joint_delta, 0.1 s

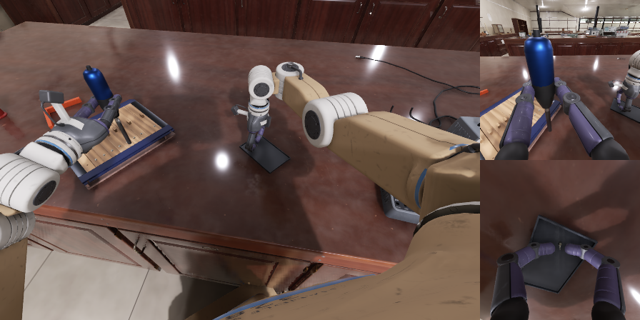R joints 64 12 3 28 -74 -87 117, 523 -320 3, 0 0 -100, 57 -82 0, 14, tips 0 -16 130, 0 15 131. L joints 32 2 -19 103 -30 -38 121, 576 17 260, 78 -62 -10, -62 -79 3, 24, tips 0 -6 151, 0 -47 156. Torso joints 434. Base. Head -28 50. Camera 97 -37 538, 57 -30 -77, -46 -89 0

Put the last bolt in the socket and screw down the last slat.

R496501498503502503499500t500500500i500499500 L501500500501500499499485t502447454i498574482
